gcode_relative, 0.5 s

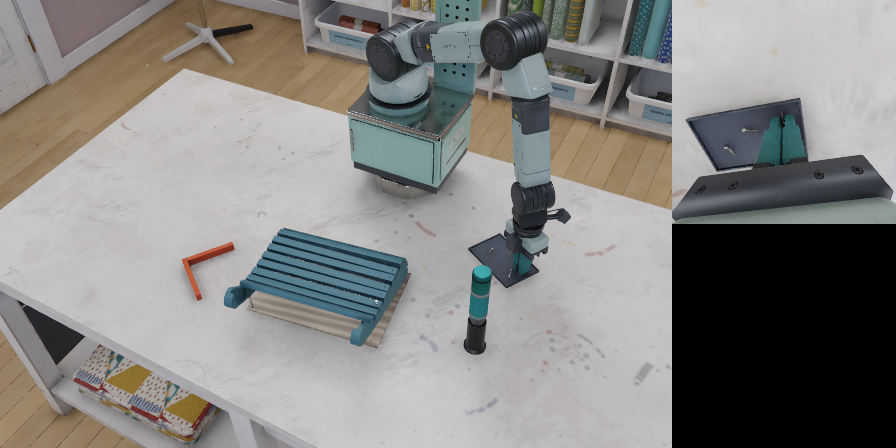R 194 390 16, 0 0 -100, 51 86 0, 6. Camera 1338 677 1272, -59 -41 -69, -51 85 -7

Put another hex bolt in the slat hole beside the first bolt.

G91 G1 X35.9 Y-42.2 Z44.7 A0.1 B-0.1 C-6.3 S3.8
